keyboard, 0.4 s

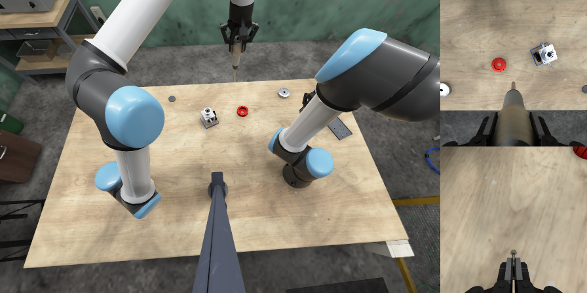R 467 748 531, -40 89 -22, -43 3 90, 2. L 67 427 600, 0 100 0, -100 0 -6, 38. Camera 839, 0 92 38, 100 0 0

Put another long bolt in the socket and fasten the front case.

R> a78 r19 w16 k6 q1 j10 x2 L> x10
